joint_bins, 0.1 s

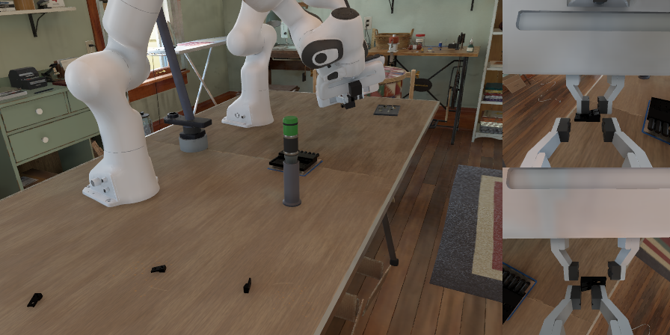R joints 11 33 37 110 6 26 -91, 524 146 946, -4 46 -89, 81 53 24, 11. L joints 5 12 1 152 128 76 -181, 518 176 936, 57 -82 -8, -81 -54 -23, 36. Camera 875 -1063 1251, -47 79 -39, 87 49 -6

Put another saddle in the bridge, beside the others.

126 126 129 129 129 129 127 23 127 126 127 130 126 129 128 114
